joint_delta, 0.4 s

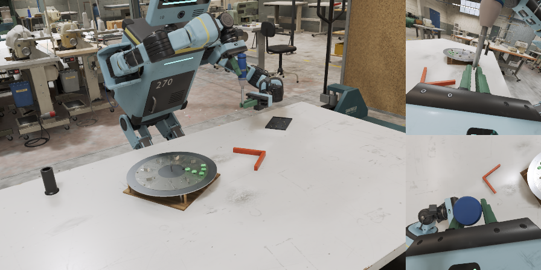R joints 139 6 -83 94 -101 96 -93, 519 49 301, 50 0 -87, 0 -100 0, 34. L joints 75 41 -54 95 -36 48 -84, 519 56 156, 0 -100 0, -100 0 -1, 11. Torso joints 355. Base. Camera 1489 -1026 645, -69 60 -39, 67 74 -6

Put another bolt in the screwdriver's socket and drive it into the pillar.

R509528511518510509490466 L572556430523411505593500 B500500500
